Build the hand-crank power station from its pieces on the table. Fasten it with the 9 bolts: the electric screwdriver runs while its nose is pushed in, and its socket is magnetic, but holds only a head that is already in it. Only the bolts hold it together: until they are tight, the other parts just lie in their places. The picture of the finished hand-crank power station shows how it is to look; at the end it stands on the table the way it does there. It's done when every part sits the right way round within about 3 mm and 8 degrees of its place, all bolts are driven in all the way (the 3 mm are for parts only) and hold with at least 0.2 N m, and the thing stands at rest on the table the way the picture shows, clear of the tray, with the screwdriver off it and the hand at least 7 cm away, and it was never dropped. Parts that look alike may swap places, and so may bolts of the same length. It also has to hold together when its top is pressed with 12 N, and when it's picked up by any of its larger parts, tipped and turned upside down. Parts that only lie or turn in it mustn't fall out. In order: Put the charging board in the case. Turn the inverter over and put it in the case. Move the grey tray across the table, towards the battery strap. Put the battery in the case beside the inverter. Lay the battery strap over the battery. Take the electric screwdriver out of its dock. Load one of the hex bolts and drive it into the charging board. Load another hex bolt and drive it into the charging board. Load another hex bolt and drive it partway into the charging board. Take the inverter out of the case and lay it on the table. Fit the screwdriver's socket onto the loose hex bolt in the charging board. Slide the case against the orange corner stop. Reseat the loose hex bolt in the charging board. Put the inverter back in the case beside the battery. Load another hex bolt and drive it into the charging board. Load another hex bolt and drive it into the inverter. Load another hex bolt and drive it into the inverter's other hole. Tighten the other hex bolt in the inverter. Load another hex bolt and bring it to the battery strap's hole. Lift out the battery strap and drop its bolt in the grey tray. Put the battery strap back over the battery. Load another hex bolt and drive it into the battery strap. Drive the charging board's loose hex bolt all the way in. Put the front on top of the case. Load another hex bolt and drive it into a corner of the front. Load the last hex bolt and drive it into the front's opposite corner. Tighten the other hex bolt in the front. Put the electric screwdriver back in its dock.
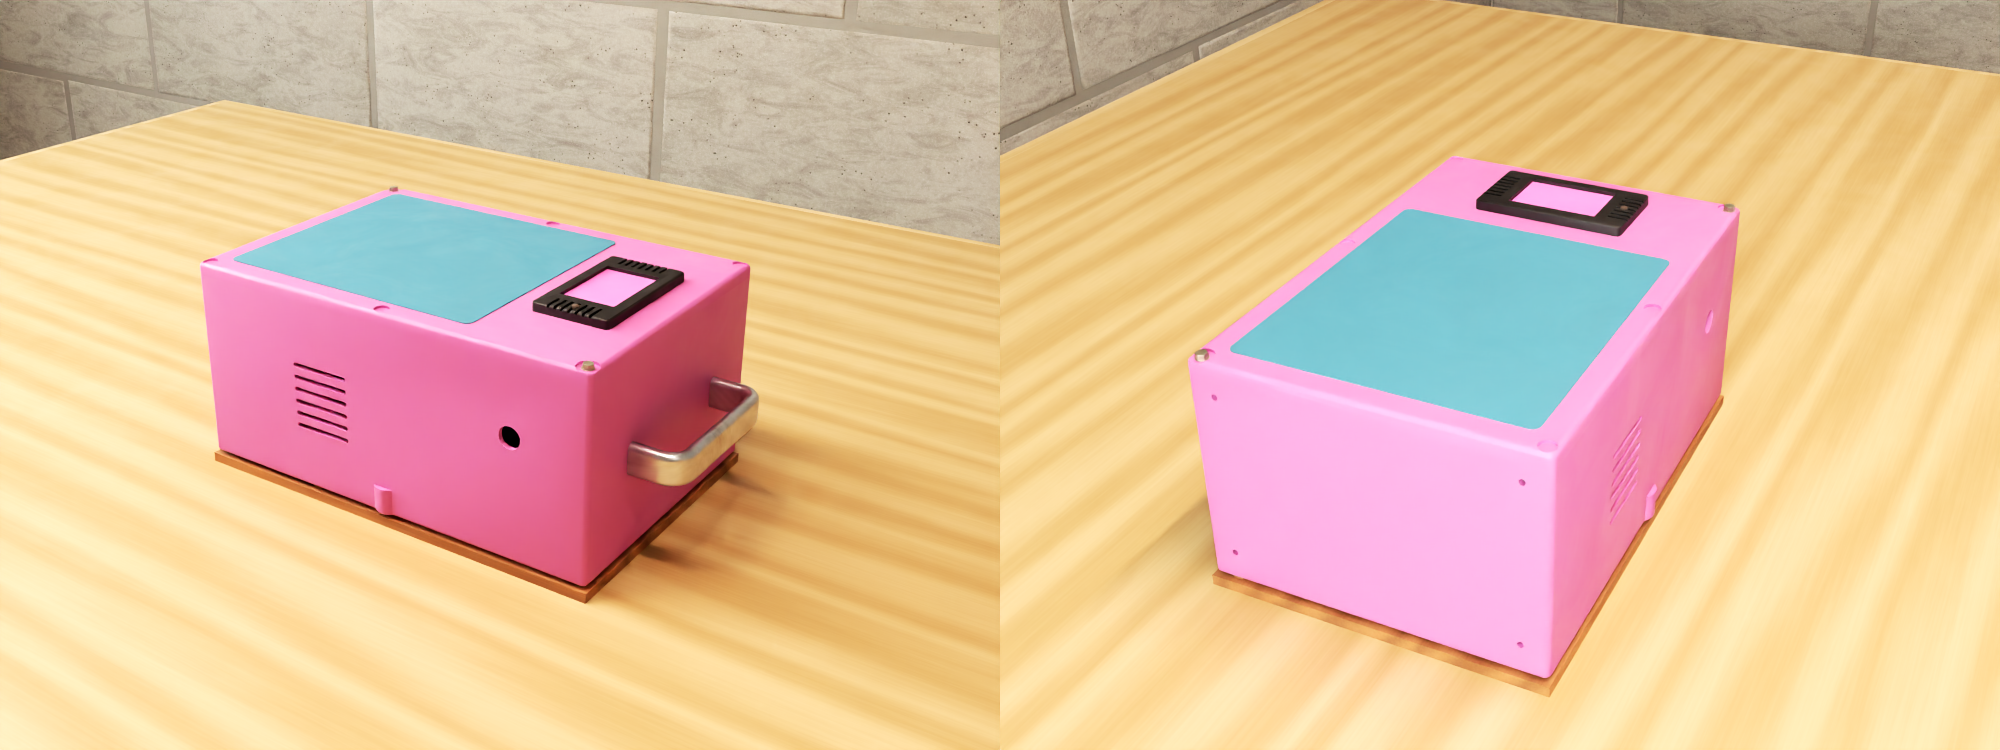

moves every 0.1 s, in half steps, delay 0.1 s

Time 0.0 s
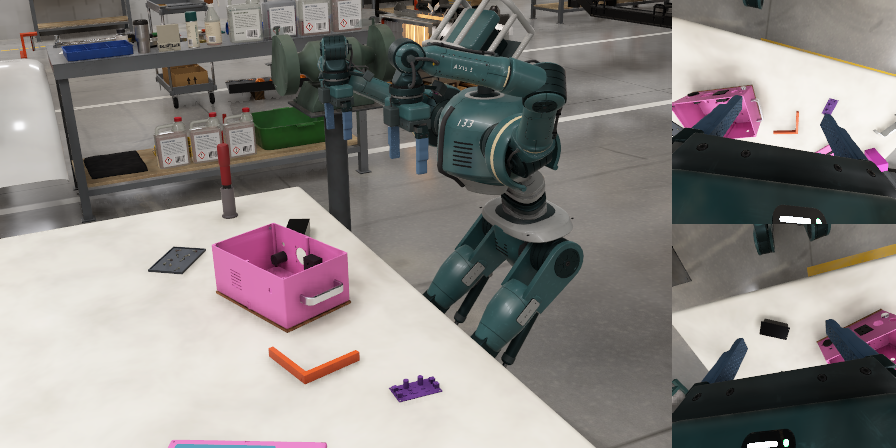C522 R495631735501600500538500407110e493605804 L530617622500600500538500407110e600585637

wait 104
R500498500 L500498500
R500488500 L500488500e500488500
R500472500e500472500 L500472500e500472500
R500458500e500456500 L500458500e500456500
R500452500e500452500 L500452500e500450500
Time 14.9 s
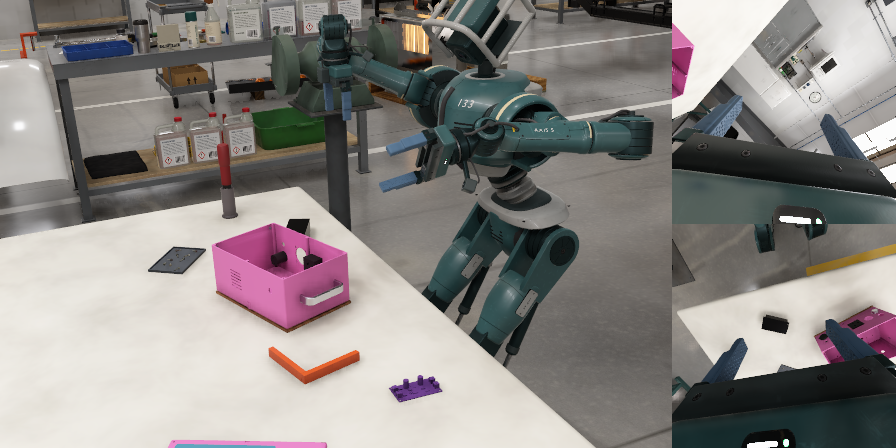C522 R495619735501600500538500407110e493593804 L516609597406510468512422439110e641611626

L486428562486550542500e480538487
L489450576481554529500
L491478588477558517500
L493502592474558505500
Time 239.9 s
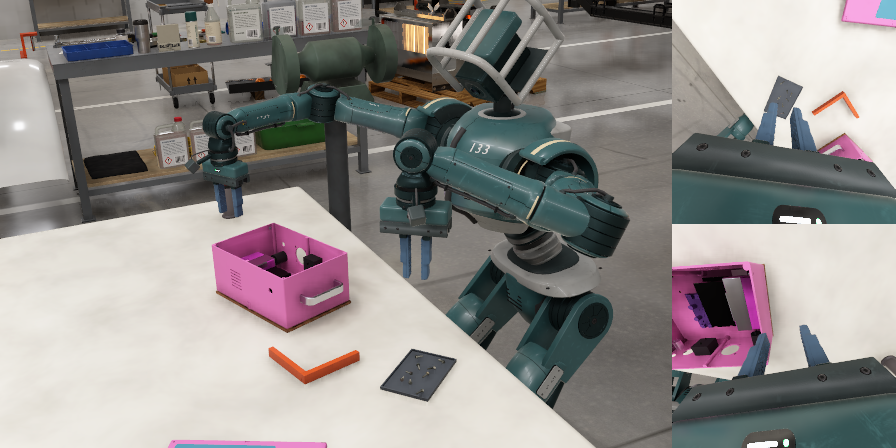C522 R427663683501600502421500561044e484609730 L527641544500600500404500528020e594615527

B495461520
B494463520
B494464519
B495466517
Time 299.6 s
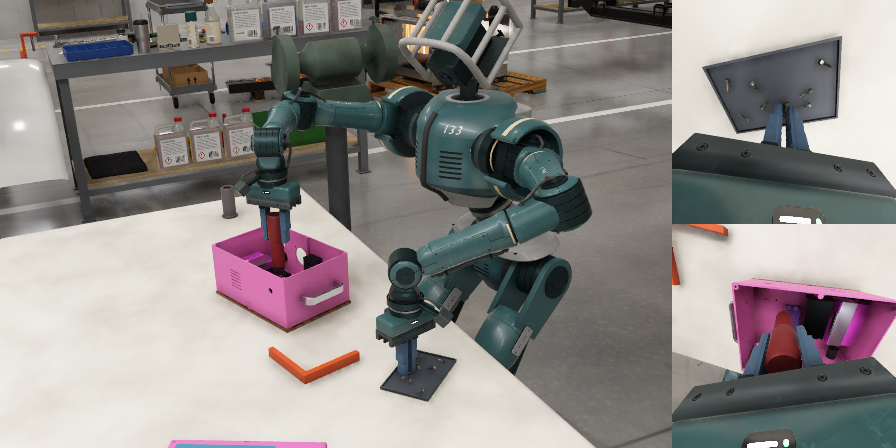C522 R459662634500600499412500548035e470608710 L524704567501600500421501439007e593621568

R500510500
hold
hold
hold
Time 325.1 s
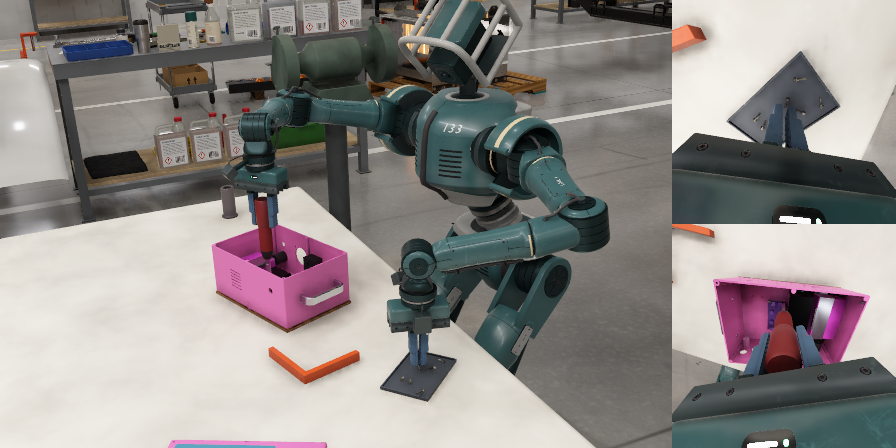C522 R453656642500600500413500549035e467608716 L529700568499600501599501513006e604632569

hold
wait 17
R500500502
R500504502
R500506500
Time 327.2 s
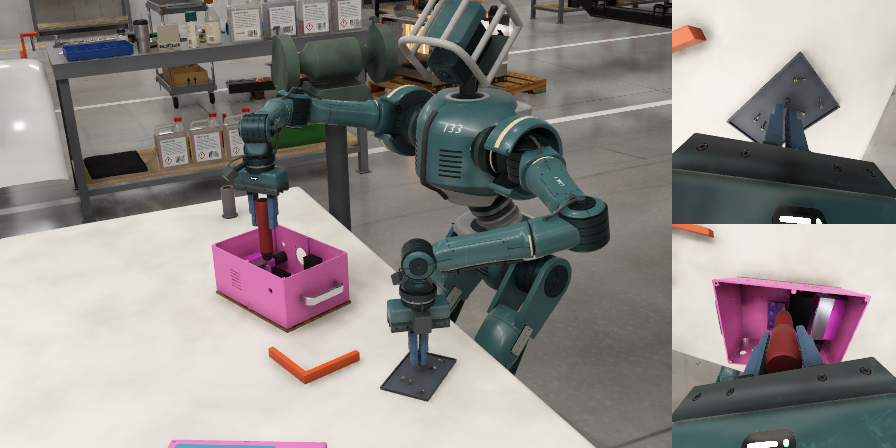C522 R453656642500600500413500549035e467608716 L529700568499600501599501513006e604632569

R500506500
R500504500
R500504500
hold
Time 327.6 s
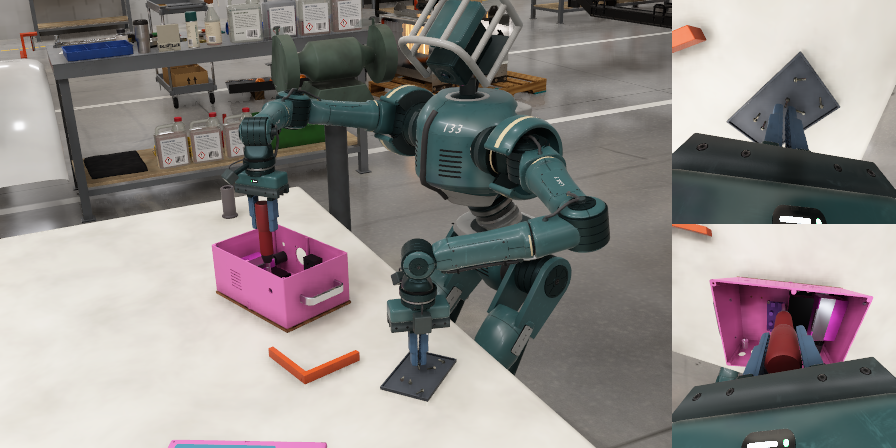C522 R453658642500600500413500549035e466609716 L529700568499600501599501513006e604632569

R500502500
R500502500
R500504500
R500502500
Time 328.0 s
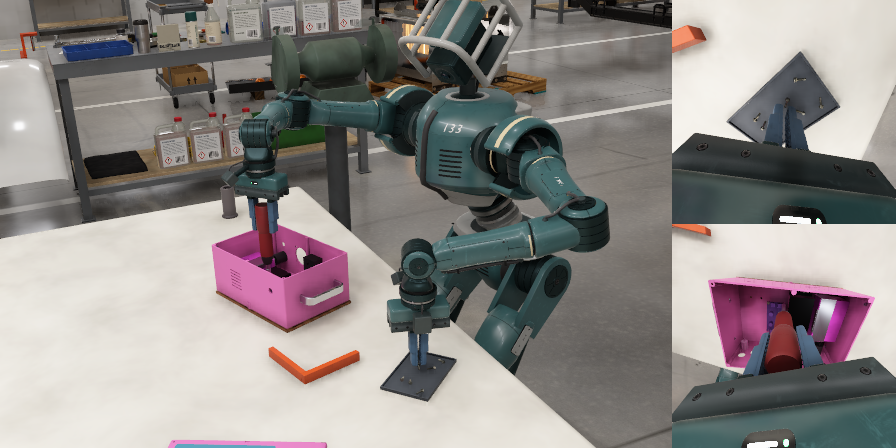C522 R453659642500600500413500549035e466610716 L529700568499600501599501513006e604632569

R502502500
R502502502
R500502502
R500502500
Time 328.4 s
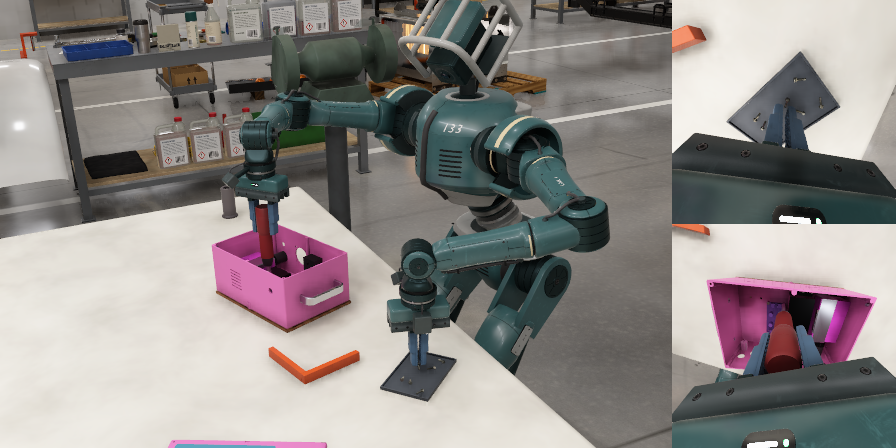C522 R453660642499600500413500549035e466610716 L529700568499600501599501513006e604632569

R500502500
R500504500
R500506500
R500498500
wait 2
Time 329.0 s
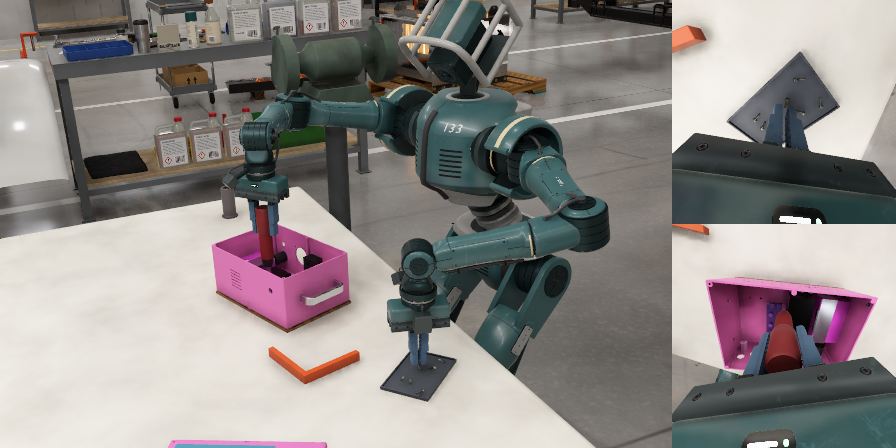C522 R453660642499600499413500549035e466610716 L529699568499600501599501513006e604632569

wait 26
R500500500
R500504500
R500508500
hold
R500508500
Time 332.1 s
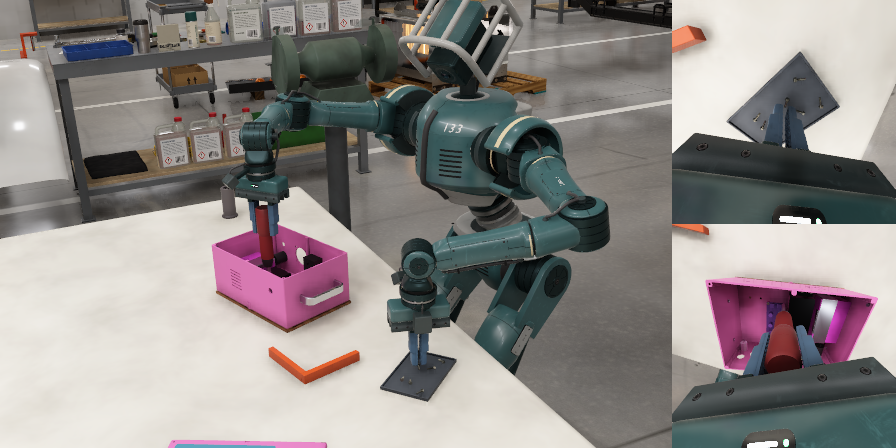C522 R453660642499600499413500549035e466610716 L529699568499600501599501513006e604632569

R500508500
hold
R500508500
hold
hold
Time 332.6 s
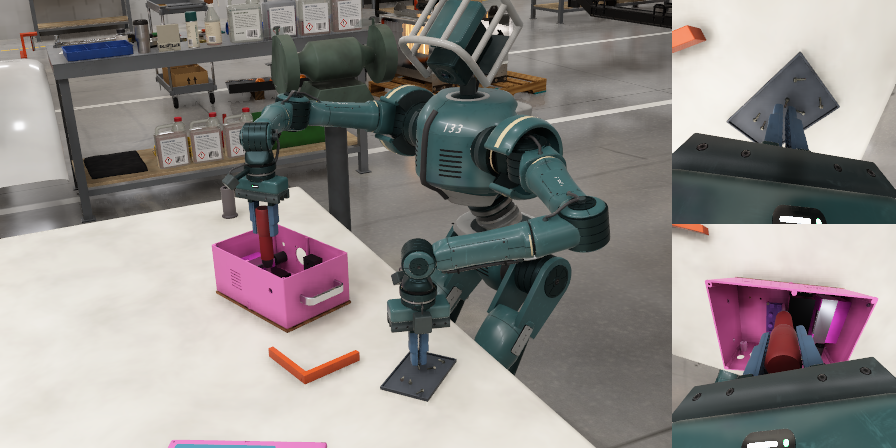C522 R453661642499600499413500549035e466610716 L529700568499600501599501513006e604632569

R500508500
hold
hold
R500510500
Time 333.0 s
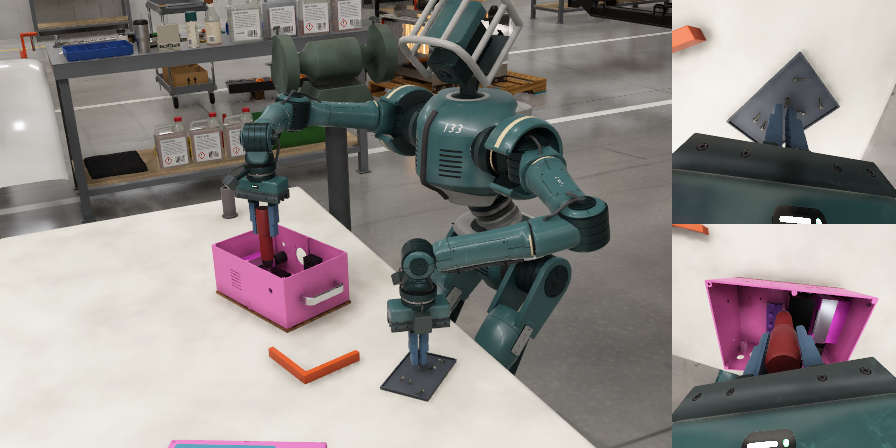C522 R453661642499600499413500549035e466611716 L529699568499600501599501513006e604632569

hold
R500508500
hold
hold
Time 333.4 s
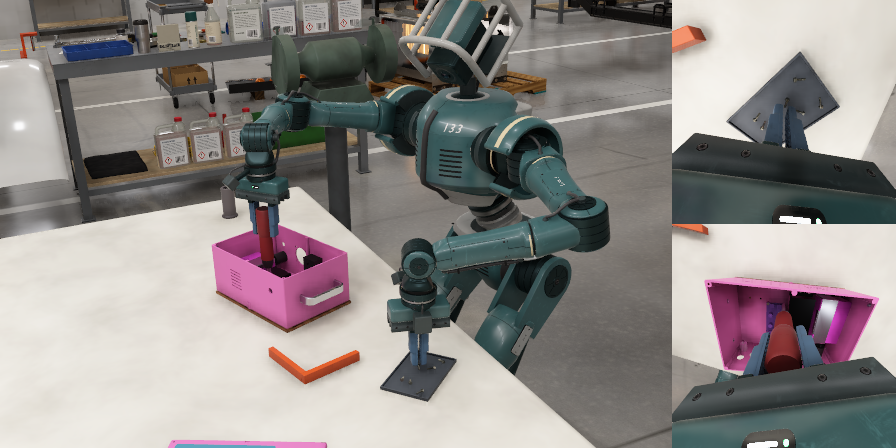C522 R453661642499600499413500549035e466611716 L529699568499600501599501513006e604632569

hold
hold
R500508500
R500510500
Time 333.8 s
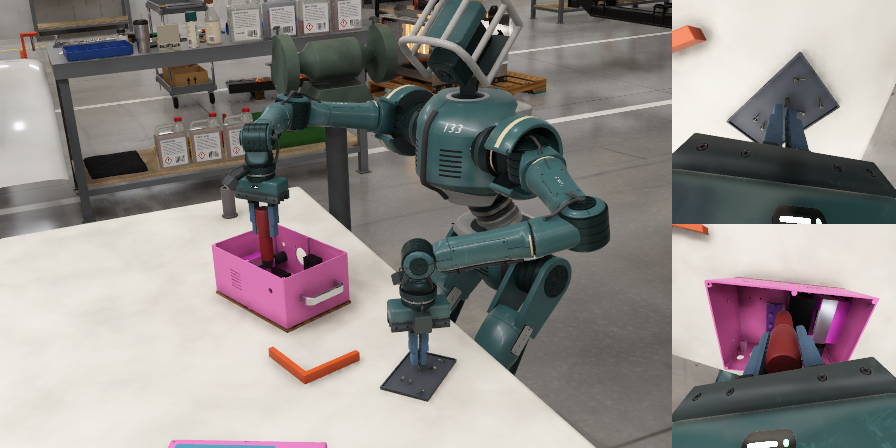C522 R453661642499600499413500549035e466611716 L529699568499600501599501513006e604632569

hold
R500508500
hold
hold
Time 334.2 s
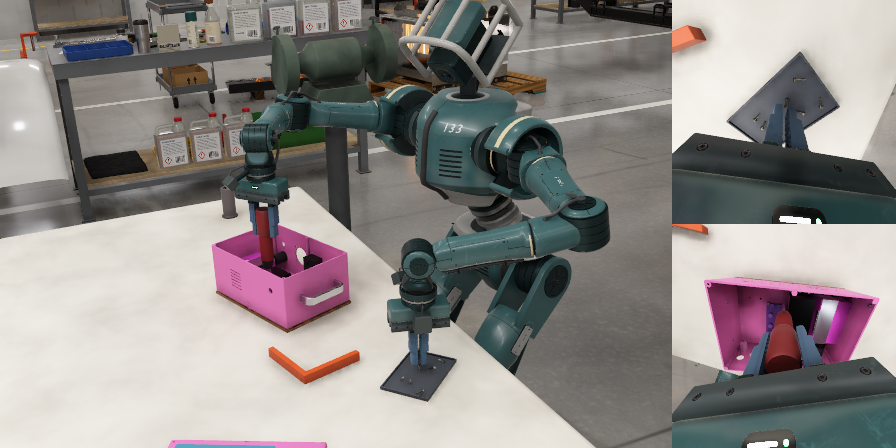C522 R453661642499600499413500549035e466611716 L529699568499600501599501513006e604632569

hold
hold
hold
Re496528500
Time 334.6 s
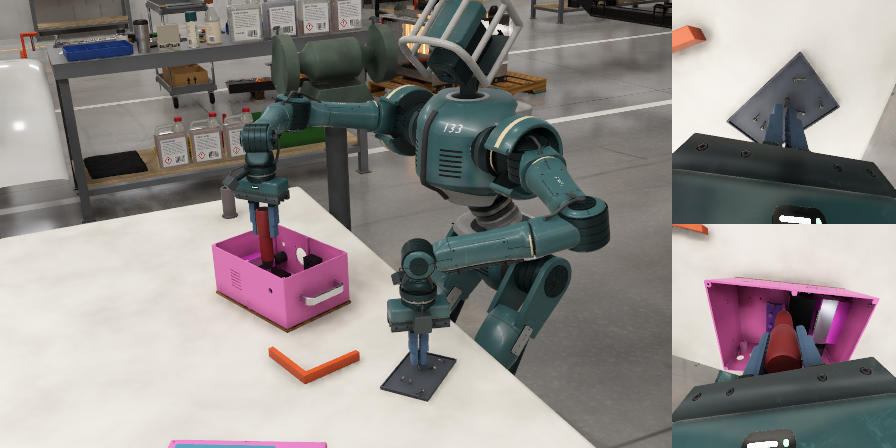C522 R453661642499600499413500549035e466611716 L529699568499600501599501513006e604632569

R500508500
hold
hold
L500502500500502500500
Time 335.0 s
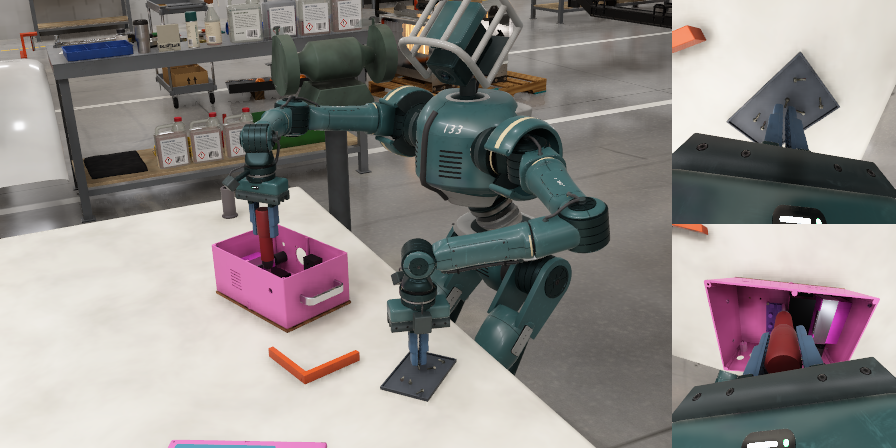C522 R453661642499600499413500549035e465614716 L529699568499600501599501513006e604632569

L500506500500504500500
R500508500 L500512500500506500500
L500514498498508500500
R500510500 L500516500498508498500
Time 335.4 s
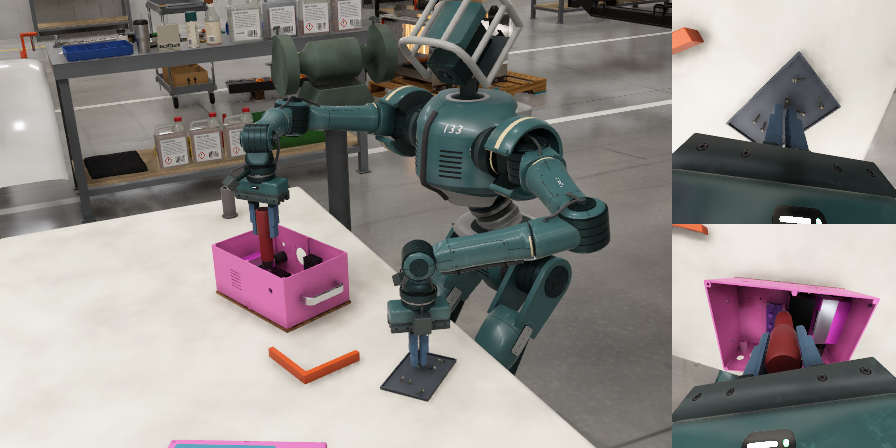C522 R453661642499600499413500549035e465614716 L529701568499600501599501510006e604632569

L500514500
L500512500500502500500
L500506498
hold
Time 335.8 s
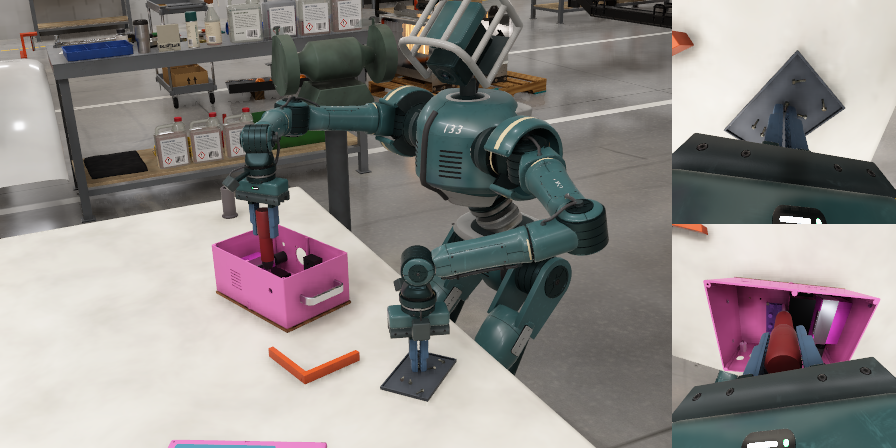C522 R453662642499600499413500549035e465614716 L529703568500600500600500506006e603633569

L500502498
L500502500500500500494
hold
hold
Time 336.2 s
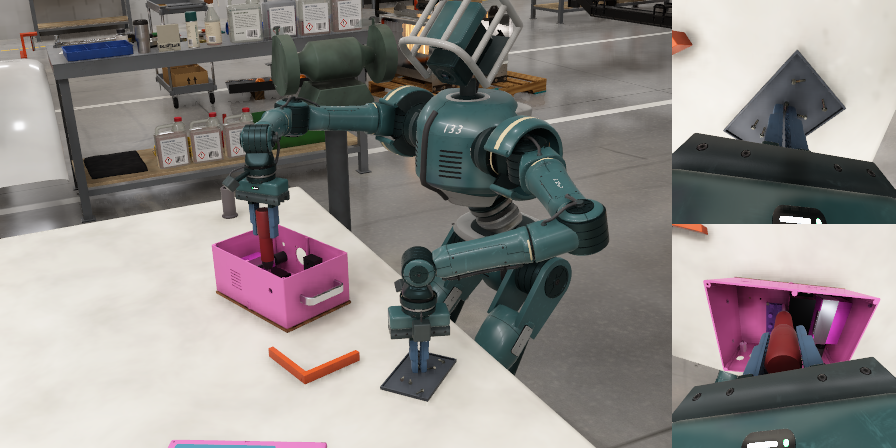C522 R453662642499600499413500549035e465614716 L530704568499600500600501506004e603633569

hold
hold
R500508500 L498498500
L498492500
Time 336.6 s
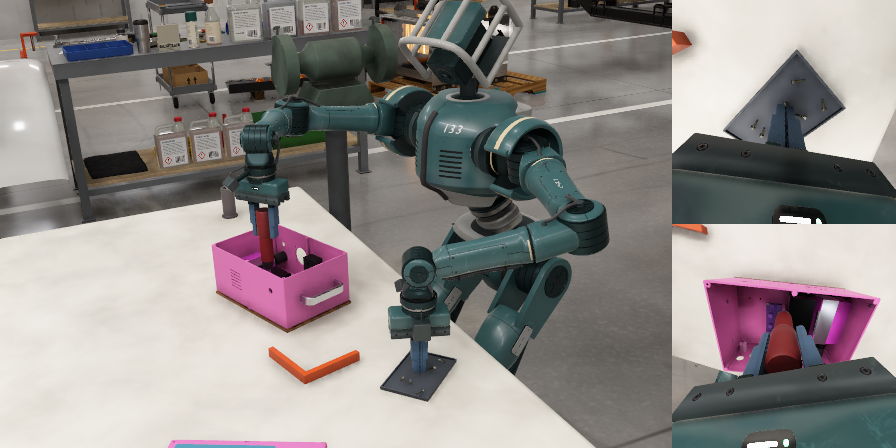C522 R453662642499600499413500549035e465614716 L530704568499600500600501506001e603633569

L498484500
L500480498
R500508500 L500480498
L500486498
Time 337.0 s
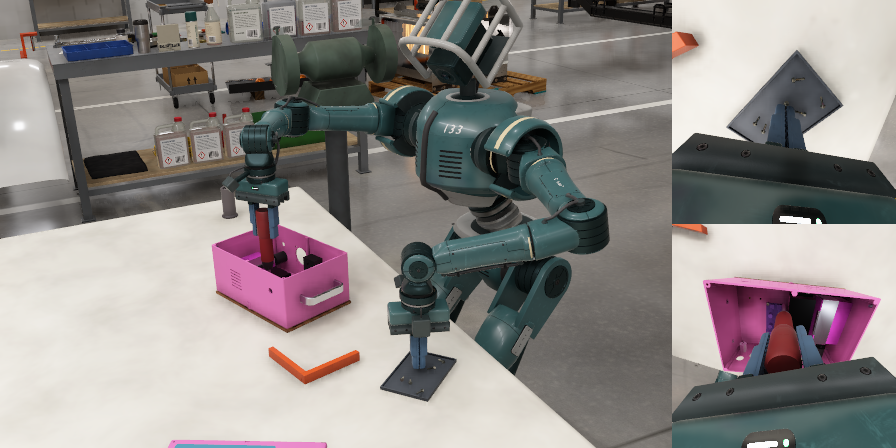C522 R453662642499600499413500549035e465614716 L529701568499600500600501506001e603632569

L500492500
R500508500
hold
hold
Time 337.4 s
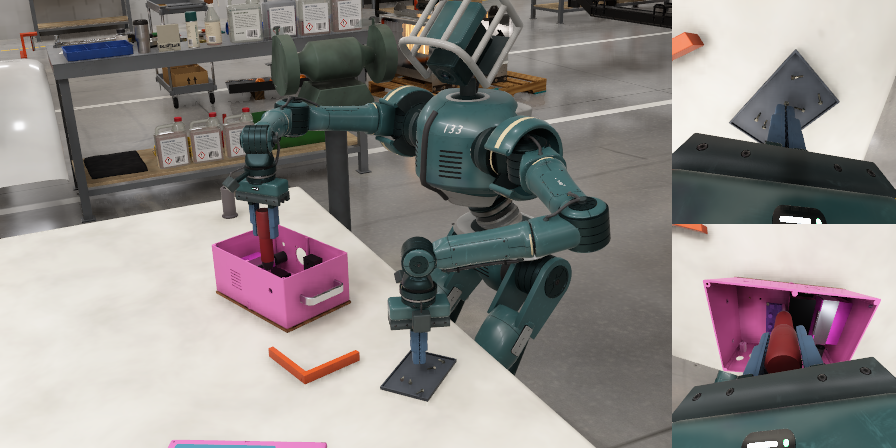C522 R453662642499600499413500549035e465614716 L530699568499600500600501506001e604632569

hold
hold
hold
R500500502
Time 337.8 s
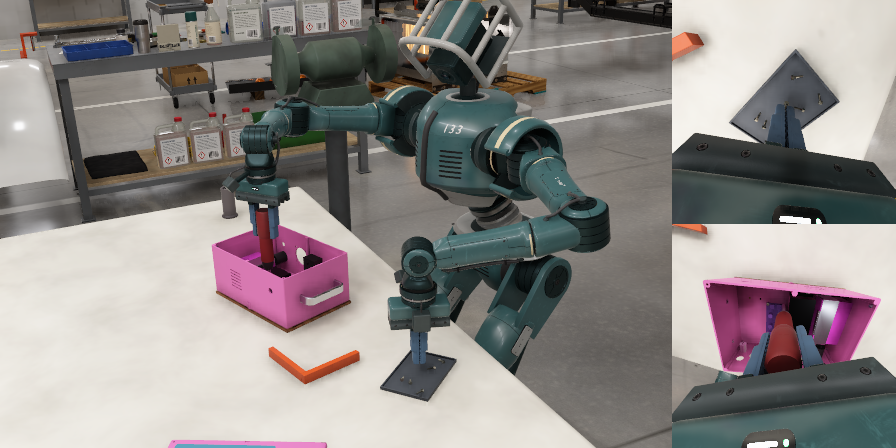C522 R453662642499600499413500549035e465614716 L530699568499600500600501506001e604632569

R502494502
hold
hold
hold
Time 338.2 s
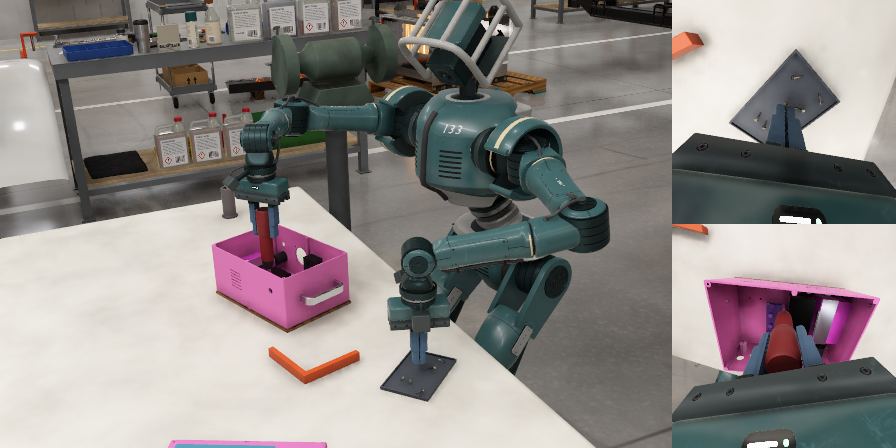C522 R453662642499600499413500549035e465614717 L529699568499600500600501506002e604632569

hold
hold
hold
L500500500
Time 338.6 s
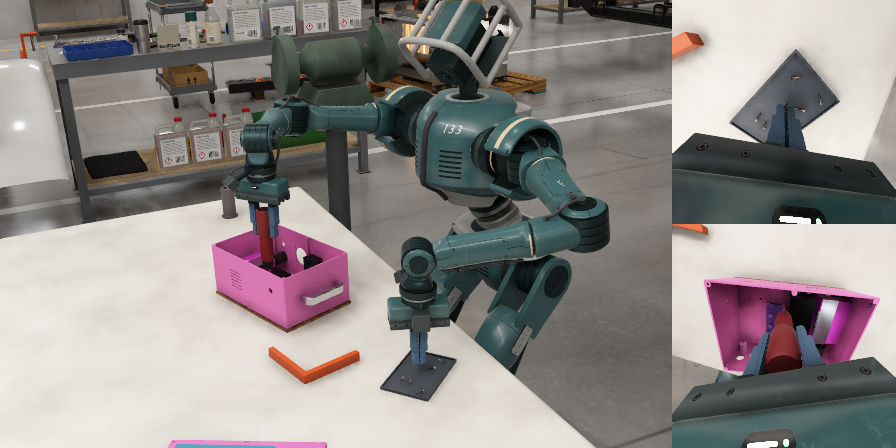C522 R453662642499600499413500549035e465614717 L529699568499600500600501506002e604632569

hold
R500500500
R500502500
R500506500
R502510500
hold
